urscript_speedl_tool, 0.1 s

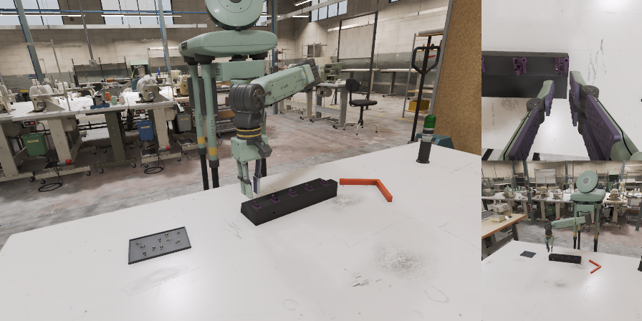R 12 328 678, 0 100 0, -87 0 -50, 20. Base. Camera 429, -2 34 94, 100 6 0

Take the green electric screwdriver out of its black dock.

speedl(in_tool([0.000, 0.000, 0.000, 0.00, 0.00, 0.00]), a=5)
rq_move(213)
set_base([0.000, 0.000, 0.00])
